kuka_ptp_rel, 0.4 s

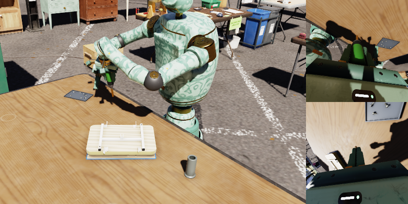R joints 49 53 -55 117 78 -74 -65, 490 -174 102, 37 40 -84, -52 -66 -54, 2. L joints 79 13 -60 86 133 -127 -21, 468 -4 220, -24 -29 -93, 70 -71 4, 33. Torso joints 292. Base. Camera 963 1350 849, -43 -77 -47, -89 46 6

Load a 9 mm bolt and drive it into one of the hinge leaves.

R: PTP_REL {A1 -2.83, A2 2.17, A3 -3.39, A4 6.36, A5 -11.06, A6 10.82, A7 -40.50}
R: GRIP(0.0)
L: GRIP(23.4)
